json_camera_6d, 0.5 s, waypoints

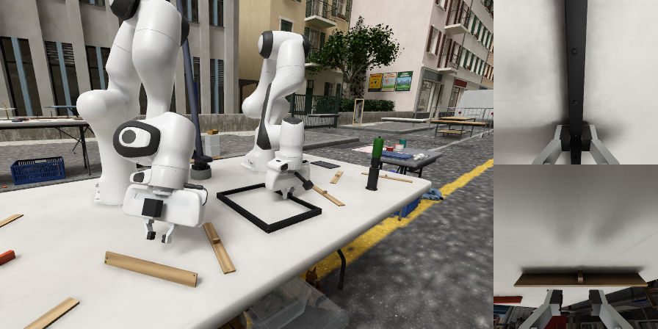R -200 162 543, -14 98 -15, 95 9 -29, 30. L 158 115 912, -1 97 25, -83 13 -55, 11. Camera 355, 2 -97 -25
{"right": {"position": [-0.200, 0.162, 0.543], "rotation": [0.271, 0.182, 0.945, 0.953, 0.088, -0.290], "gripper": 0.030}, "left": {"position": [0.158, 0.115, 0.912], "rotation": [0.562, 0.217, -0.798, -0.827, 0.130, -0.547], "gripper": 0.011}}

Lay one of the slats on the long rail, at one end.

{"right": {"position": [-0.200, 0.162, 0.543], "rotation": [0.271, 0.182, 0.945, 0.953, 0.088, -0.290], "gripper": 0.030}, "left": {"position": [0.161, 0.096, 0.903], "rotation": [0.525, 0.223, -0.821, -0.851, 0.116, -0.513], "gripper": 0.000}}
